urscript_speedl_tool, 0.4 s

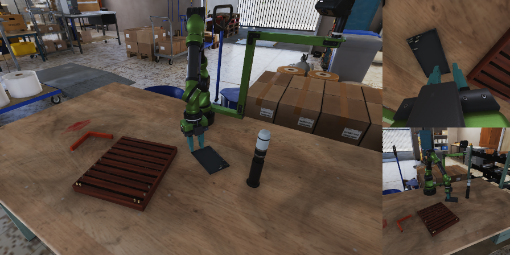R 23 511 652, 9 100 -2, -92 8 -38, 32. Camera 586, 0 54 84, 100 -1 0

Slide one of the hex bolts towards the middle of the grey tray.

speedl(in_tool([0.078, -0.184, 0.068, -0.14, -0.20, -0.10]), a=5)
rq_move(168)
